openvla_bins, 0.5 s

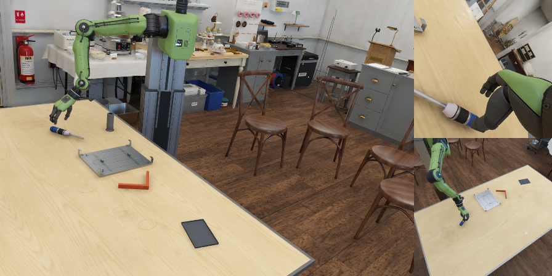R -771 -96 1929, -42 76 50, -48 28 -83, 58, tips 15 10 125, 23 83 125, 6 84 125, -10 40 66. Base. Camera 1657, 15 -90 -40

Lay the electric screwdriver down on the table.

116 90 122 122 122 189 155 128 128 128 128 128 128 128 128 128 128 128 128 128 128 128
